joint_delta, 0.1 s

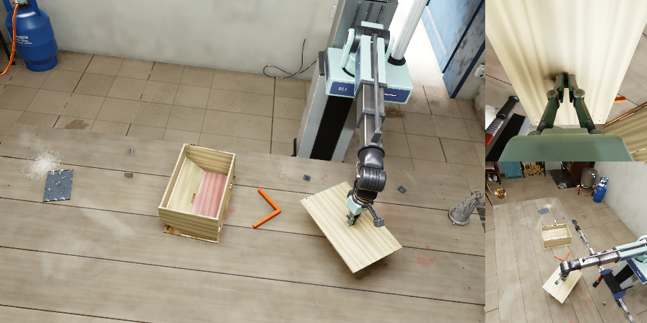R joints 5 87 123 123 1 -87 -38, 755 -58 160, 1 1 -100, 55 -83 0, 7. Torso joints 695. Base. Camera 1574 -457 1339, -66 0 -75, -9 99 8

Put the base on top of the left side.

R554514497497497488496493
